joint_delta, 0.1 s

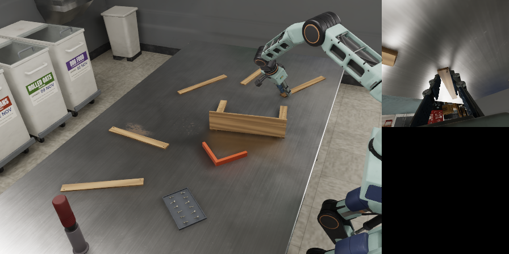R joints 29 62 -7 69 -37 54 -68, 474 -474 25, -29 -50 -82, 87 -50 0, 30. Torso joints 302. Base. Camera 194 940 859, 40 -70 -59, -89 -46 -6

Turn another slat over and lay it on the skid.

R500491501503501505496486 B500500500
